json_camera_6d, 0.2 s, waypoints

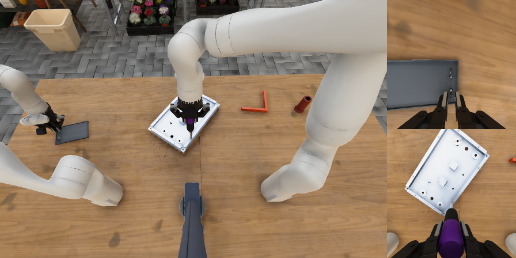R -12 -40 689, -1 47 88, 100 -2 2, 31. L -641 -7 879, -12 51 85, -96 16 -24, 12. Camera 808, 0 -49 -87
{"right": {"position": [-0.012, -0.040, 0.689], "rotation": [-0.026, -0.881, 0.472, 1.000, -0.019, 0.019], "gripper": 0.031}, "left": {"position": [-0.641, -0.007, 0.879], "rotation": [0.257, 0.843, -0.473, -0.958, 0.160, -0.236], "gripper": 0.012}}

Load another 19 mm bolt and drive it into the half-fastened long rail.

{"right": {"position": [-0.012, -0.037, 0.693], "rotation": [-0.026, -0.882, 0.471, 1.000, -0.018, 0.021], "gripper": 0.000}, "left": {"position": [-0.641, -0.008, 0.879], "rotation": [0.257, 0.843, -0.473, -0.958, 0.160, -0.237], "gripper": 0.012}}
